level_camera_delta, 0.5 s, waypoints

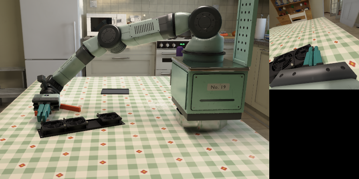R -326 354 947, 9 27 -96, -100 0 -9, 6. Camera 400, 0 25 97, 100 -1 0

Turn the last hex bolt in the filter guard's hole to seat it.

R500499500500500500515
